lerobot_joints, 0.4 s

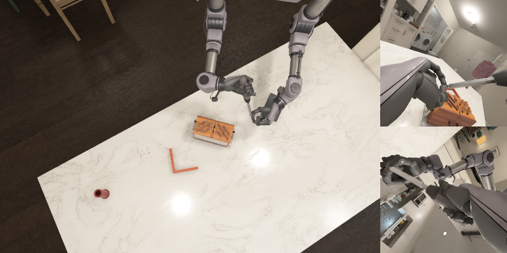R joints -6 -6 86 -85 88 -30, 395 20 360, 62 71 33, -71 69 -14, 0, tips 64 96 78, 20 32 76, 5 29 63, -10 28 59, -27 39 71. L joints -13 -2 96 84 -40 -15, 433 45 198, 22 -94 -25, -97 -20 -11, 0, tips 16 -42 107, 21 -52 109, 5 -44 68, -12 -41 60, -27 -39 54. Torso joints 630. Base. Camera 864 -172 1358, -28 -5 -96, -16 99 0
{"right_j1.pos": -6.0, "right_j2.pos": -6.2, "right_j3.pos": 85.5, "right_j4.pos": -84.8, "right_j5.pos": 87.7, "right_j6.pos": -29.5, "right_grip.pos": 0, "right_thumb_x.pos": 64.4, "right_thumb_y.pos": 96.4, "right_thumb_z.pos": 78.4, "right_index_x.pos": 20.4, "right_index_y.pos": 32.5, "right_index_z.pos": 76.2, "right_middle_x.pos": 5.0, "right_middle_y.pos": 28.8, "right_middle_z.pos": 63.3, "right_ring_x.pos": -10.3, "right_ring_y.pos": 27.8, "right_ring_z.pos": 59.2, "right_little_x.pos": -27.2, "right_little_y.pos": 39.5, "right_little_z.pos": 70.9, "left_j1.pos": -12.7, "left_j2.pos": -2.5, "left_j3.pos": 95.9, "left_j4.pos": 83.6, "left_j5.pos": -40.0, "left_j6.pos": -15.5, "left_grip.pos": 0, "left_thumb_x.pos": 15.6, "left_thumb_y.pos": -41.7, "left_thumb_z.pos": 107.3, "left_index_x.pos": 21.3, "left_index_y.pos": -52.2, "left_index_z.pos": 108.8, "left_middle_x.pos": 5.0, "left_middle_y.pos": -44.0, "left_middle_z.pos": 67.8, "left_ring_x.pos": -11.5, "left_ring_y.pos": -41.1, "left_ring_z.pos": 60.3, "left_little_x.pos": -27.3, "left_little_y.pos": -38.6, "left_little_z.pos": 54.3, "t1.pos": 630.0, "forward.pos": 0.0, "left.pos": 0.0, "turn_left.pos": 0.0}

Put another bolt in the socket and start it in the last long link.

{"right_j1.pos": -6.0, "right_j2.pos": -6.2, "right_j3.pos": 85.7, "right_j4.pos": -84.9, "right_j5.pos": 87.6, "right_j6.pos": -29.2, "right_grip.pos": 0, "right_thumb_x.pos": 64.9, "right_thumb_y.pos": 95.2, "right_thumb_z.pos": 80.2, "right_index_x.pos": 20.4, "right_index_y.pos": 32.6, "right_index_z.pos": 70.5, "right_middle_x.pos": 5.0, "right_middle_y.pos": 30.6, "right_middle_z.pos": 59.2, "right_ring_x.pos": -10.4, "right_ring_y.pos": 29.2, "right_ring_z.pos": 55.6, "right_little_x.pos": -27.2, "right_little_y.pos": 39.6, "right_little_z.pos": 68.9, "left_j1.pos": -12.7, "left_j2.pos": -2.5, "left_j3.pos": 95.8, "left_j4.pos": 83.6, "left_j5.pos": -40.0, "left_j6.pos": -15.5, "left_grip.pos": 0, "left_thumb_x.pos": 16.6, "left_thumb_y.pos": -43.7, "left_thumb_z.pos": 107.3, "left_index_x.pos": 21.4, "left_index_y.pos": -48.7, "left_index_z.pos": 106.7, "left_middle_x.pos": 5.0, "left_middle_y.pos": -44.0, "left_middle_z.pos": 67.9, "left_ring_x.pos": -11.6, "left_ring_y.pos": -41.0, "left_ring_z.pos": 59.8, "left_little_x.pos": -27.5, "left_little_y.pos": -39.3, "left_little_z.pos": 54.4, "t1.pos": 630.1, "forward.pos": 0.0, "left.pos": -0.2, "turn_left.pos": 0.0}
